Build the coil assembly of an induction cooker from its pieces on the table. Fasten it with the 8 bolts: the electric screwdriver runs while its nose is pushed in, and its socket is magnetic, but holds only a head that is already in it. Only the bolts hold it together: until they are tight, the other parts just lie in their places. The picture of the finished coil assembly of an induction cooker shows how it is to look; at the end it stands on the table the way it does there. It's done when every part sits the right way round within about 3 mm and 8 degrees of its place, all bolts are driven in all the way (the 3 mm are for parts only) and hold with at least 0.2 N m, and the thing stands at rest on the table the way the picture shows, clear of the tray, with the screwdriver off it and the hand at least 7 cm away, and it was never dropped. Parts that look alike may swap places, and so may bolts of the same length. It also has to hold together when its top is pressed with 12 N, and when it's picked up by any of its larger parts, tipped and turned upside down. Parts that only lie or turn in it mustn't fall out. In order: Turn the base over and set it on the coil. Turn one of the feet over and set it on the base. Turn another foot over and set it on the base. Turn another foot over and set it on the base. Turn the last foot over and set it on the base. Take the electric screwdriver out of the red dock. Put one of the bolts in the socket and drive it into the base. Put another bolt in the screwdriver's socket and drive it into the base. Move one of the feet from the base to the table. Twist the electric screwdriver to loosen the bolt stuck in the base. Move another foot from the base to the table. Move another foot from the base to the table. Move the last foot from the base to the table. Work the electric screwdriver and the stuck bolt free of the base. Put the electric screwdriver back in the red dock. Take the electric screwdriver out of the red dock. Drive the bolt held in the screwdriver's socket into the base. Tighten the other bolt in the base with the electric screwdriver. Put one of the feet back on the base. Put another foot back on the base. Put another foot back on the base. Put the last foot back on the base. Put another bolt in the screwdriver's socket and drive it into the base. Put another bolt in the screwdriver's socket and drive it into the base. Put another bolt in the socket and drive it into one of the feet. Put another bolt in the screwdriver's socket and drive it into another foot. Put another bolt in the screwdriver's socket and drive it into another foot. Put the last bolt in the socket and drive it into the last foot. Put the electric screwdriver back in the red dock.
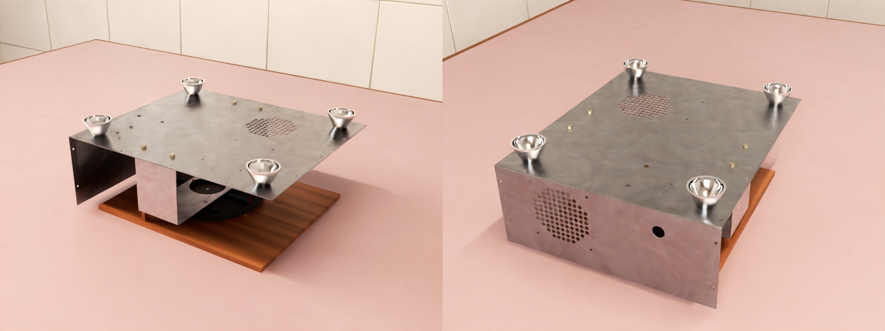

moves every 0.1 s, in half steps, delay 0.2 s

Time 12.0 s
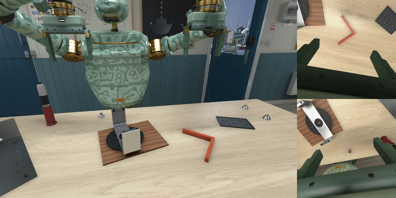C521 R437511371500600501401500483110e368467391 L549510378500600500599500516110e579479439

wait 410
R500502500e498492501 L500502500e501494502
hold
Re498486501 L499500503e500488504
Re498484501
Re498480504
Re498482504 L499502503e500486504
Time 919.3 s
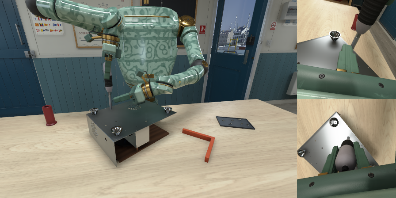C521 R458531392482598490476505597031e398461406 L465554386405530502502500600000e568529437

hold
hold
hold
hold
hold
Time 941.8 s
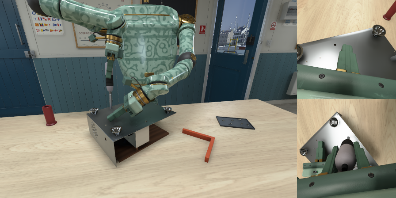C521 R459531395479596484476511596031e400460406 L464564363417554485482501598000e549519430

hold
R503496512
hold
R502496511493500500500
hold
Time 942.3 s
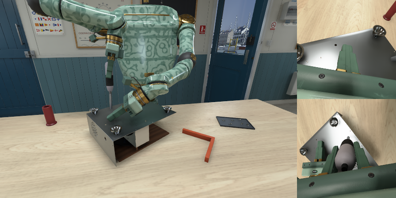C521 R459531395479596482475512596031e400460405 L464563363418554485482500598000e549519430

hold
R503496510
hold
hold
hold
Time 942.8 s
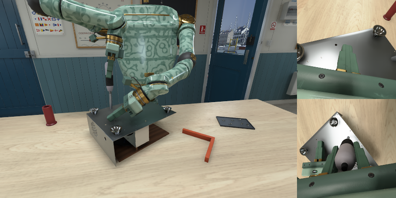C521 R459531395479596483475512596031e400460405 L464563363418554485482500598000e549519430

hold
hold
R502496511
R503496512490500499490
R503496512490500499490
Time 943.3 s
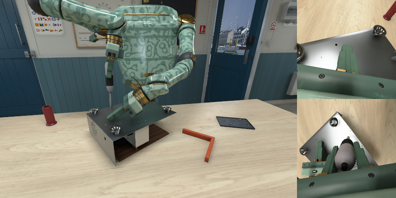C521 R459531396479596482475512596031e400460405 L464563363418554485482500598000e549519430

R503496512492500498490
R504496511
R504496511490498499500
hold
hold
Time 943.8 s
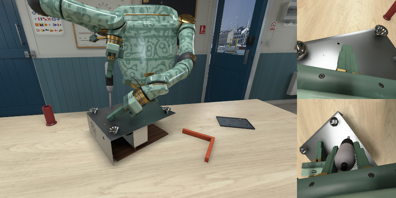C521 R459531396479596482475513596031e401459405 L464564363418555485482500598000e549519430

hold
hold
hold
hold
Re504490500
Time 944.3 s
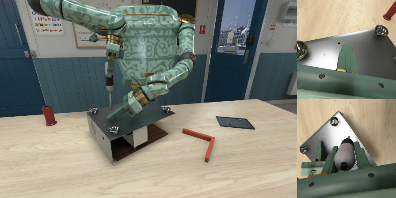C521 R459531397479596482475513596032e401459405 L464564363418555485482501598000e549519430

hold
hold
hold
R504496507
hold
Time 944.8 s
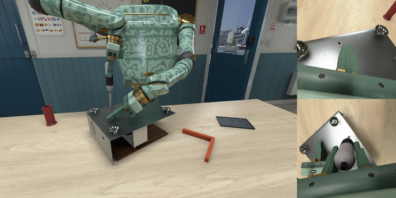C521 R459531397479596482475513596031e401458405 L464564363418555485482501598000e549518430

hold
hold
hold
hold
hold
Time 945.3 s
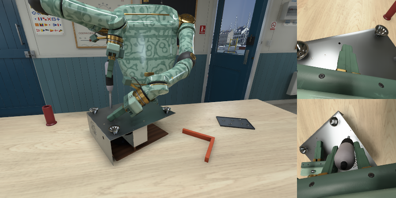C521 R459531397479596482475512596032e401458405 L464564363418555485482501598000e549518430

hold
hold
hold
hold
hold
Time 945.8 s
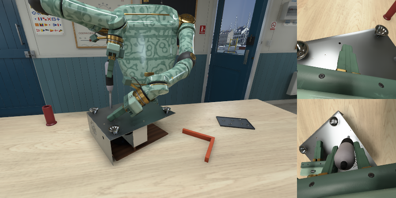C521 R459531397479596482475512596032e401458405 L464564363418555485482501598000e549518430

hold
hold
hold
hold
hold
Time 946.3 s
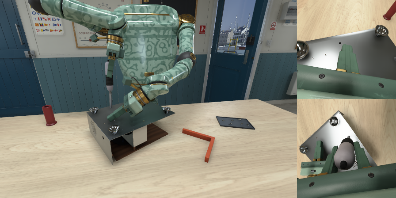C521 R459531397479596482475513596031e401458405 L464564363418555485482501598000e549518430

hold
hold
hold
hold
hold
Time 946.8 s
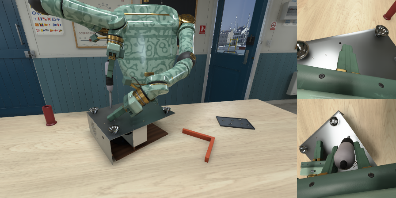C521 R459531397479596482475512596032e401458405 L464564363418555485482501598000e548518430

hold
hold
hold
hold
hold
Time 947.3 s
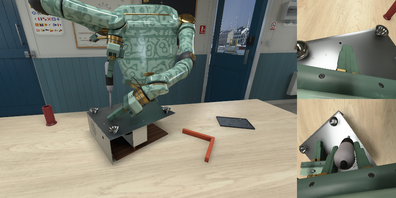C521 R459531397479596482475512596032e401458405 L464564363418555485482501598000e549518430

hold
hold
hold
hold
hold
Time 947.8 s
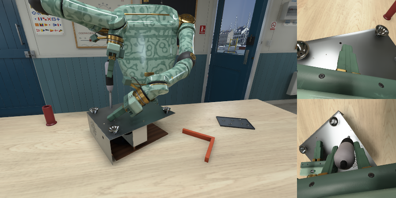C521 R459531397479596482475512596032e401458405 L464564363418555485482501598000e548518430

hold
hold
hold
hold
hold
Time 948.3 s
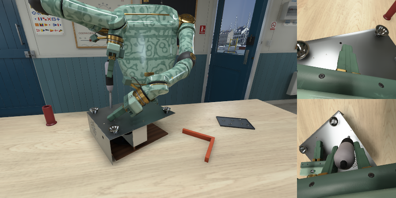C521 R459531397479596482475512596032e401458405 L464564363418555485482501598000e549518430

hold
hold
hold
hold
hold
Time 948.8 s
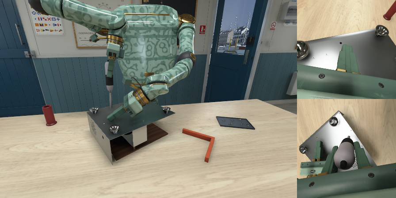C521 R459531397479596482475512596032e401458405 L464564363418555485482501598000e549518430

hold
hold
hold
hold
hold
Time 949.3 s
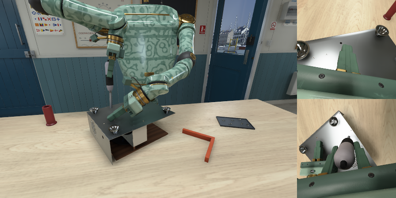C521 R459531397479596482475512596032e401458405 L464564363418555485482501598000e548518430

hold
hold
hold
hold
hold
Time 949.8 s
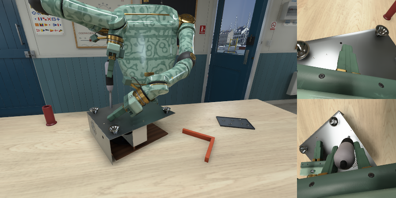C521 R459531397479596482475512596032e401458405 L464564363418555485482501598000e548518430

hold
hold
hold
hold
hold
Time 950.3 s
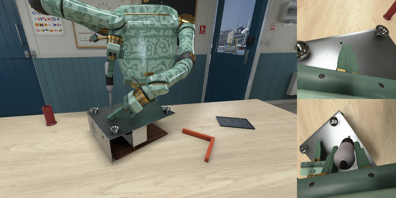C521 R459531397479596482475513596032e401458405 L464564363418555485482501598000e549518430

hold
hold
hold
hold
hold
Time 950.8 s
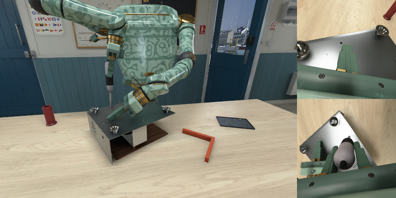C521 R459531397479596482475512596032e401458405 L464564363418555485482501598000e549518430

hold
hold
hold
hold
hold
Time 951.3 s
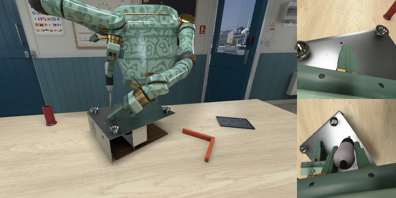C521 R459531398479596482475513596032e401458405 L464564363418555485482501598000e549518430

hold
hold
hold
hold
hold
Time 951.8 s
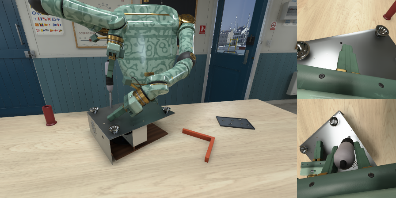C521 R459531398479596482475513596032e401458405 L464564363418555485482501598000e549518430

hold
hold
hold
hold
hold
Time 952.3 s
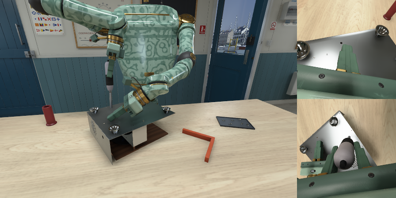C521 R459531398479596482475513596032e401458405 L464564363418555485482501598000e549518430

hold
hold
hold
hold
hold
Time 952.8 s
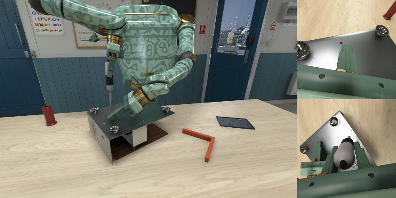C521 R459531398479596482475512596032e401458405 L464564363418555485482501598000e549518430

hold
hold
hold
hold
hold
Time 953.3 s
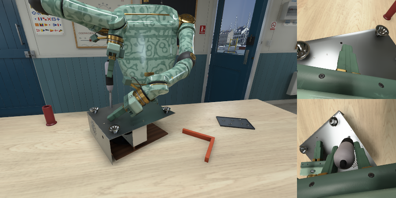C521 R459531398479596482475512596032e401458405 L464564363418555485482501598000e549518430

hold
hold
hold
hold
hold
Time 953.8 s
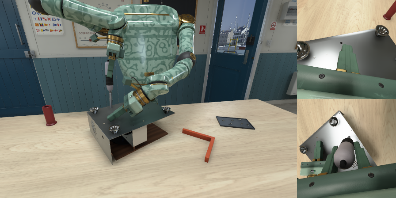C521 R459531398479596482475513596032e401458405 L464564363418555485482501598000e549518430

hold
hold
hold
hold
hold
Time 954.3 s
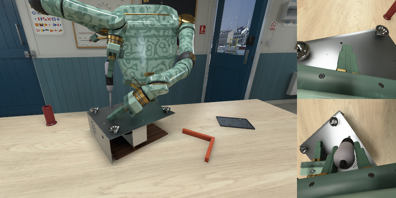C521 R459531398479596482475513596032e401458405 L464564363418555485482501598000e548518430

hold
hold
hold
hold
hold
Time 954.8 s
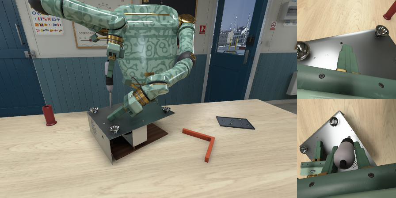C521 R459531398479596482475513596032e401458405 L464564363418555485482501598000e548518430

hold
hold
hold
hold
hold
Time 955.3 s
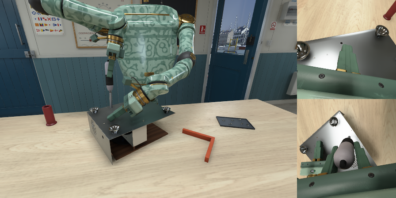C521 R459531398479596482475513596032e401458405 L464564363418555485482501598000e549518430

hold
hold
hold
hold
hold
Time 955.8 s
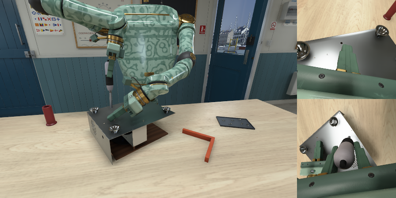C521 R459531398479596482475513596032e401458405 L464564363418555485482501598000e549518430

hold
hold
hold
hold
hold
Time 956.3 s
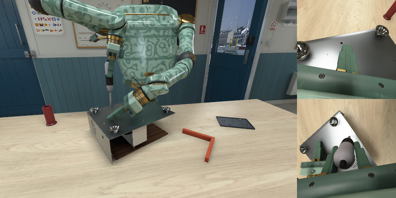C521 R459531398479596482475513596032e401458405 L464564363418555485482501598000e549518430

hold
hold
hold
hold
hold
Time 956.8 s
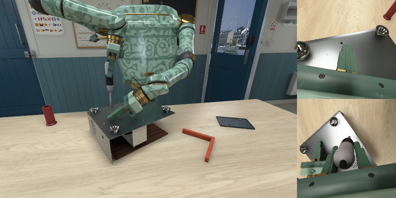C521 R459531398479596482475513596032e401458405 L464564363418555485482501598000e548518430

hold
hold
hold
hold
hold
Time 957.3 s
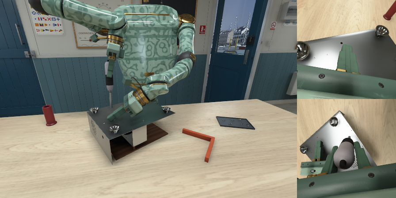C521 R459531398479596482475513596032e401458405 L464564363418555485482501598000e548518430

hold
hold
hold
hold
hold
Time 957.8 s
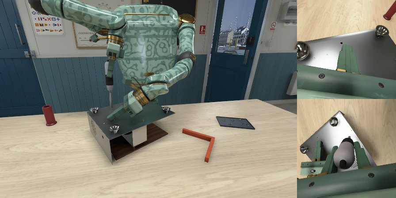C521 R459531398479596482475513596032e401458405 L464564363418555485482501598000e548518430

hold
hold
hold
hold
hold
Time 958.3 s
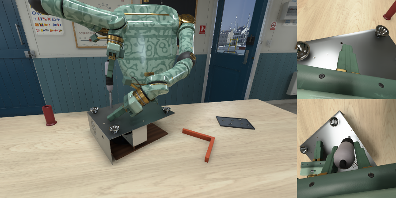C521 R459531398478596482475513596032e401458405 L464564363418555485482501598000e548518430

hold
hold
hold
hold
hold
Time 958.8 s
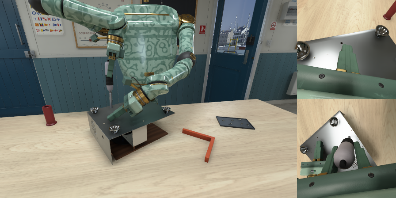C521 R459531398478596482475513596032e401458405 L464564363418555485482501598000e548518430

hold
hold
hold
hold
hold
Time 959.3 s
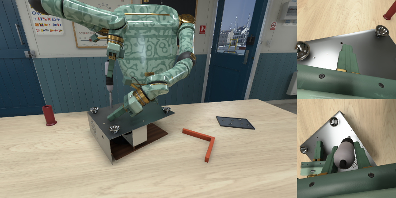C521 R459531398478596482475513596032e401458405 L464564363418555485482501598000e548518430

hold
hold
hold
hold
hold
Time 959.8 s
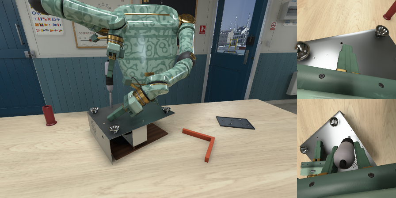C521 R459531398478596482475513596032e401458405 L464564363418555485482501598000e548518430

hold
hold
hold
hold
hold
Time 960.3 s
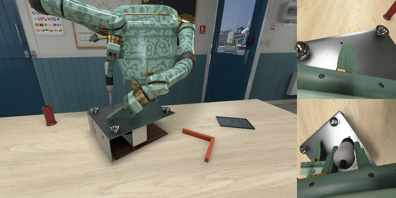C521 R459531398478596482475513596032e401458405 L464564363418555485482501598000e548518430

hold
hold
hold
hold
hold
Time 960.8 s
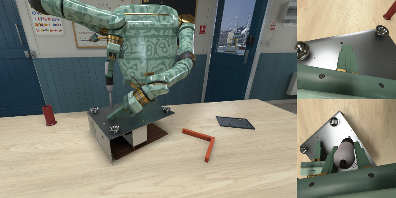C521 R459531398478596482475513596032e401458405 L464564363418555485482501598000e548518430

hold
hold
hold
hold
hold
